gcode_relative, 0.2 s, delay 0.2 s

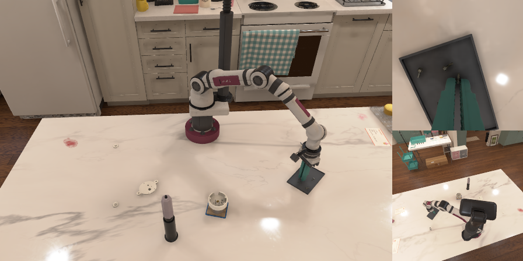R 324 401 15, 0 0 -100, -94 -35 0, 6. Camera 1133 -48 964, -77 1 -64, 3 100 -2

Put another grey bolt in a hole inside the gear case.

G91 G1 X0.2 Y1.8 Z5.2 A0.1 B0.0 C7.6 S0.1
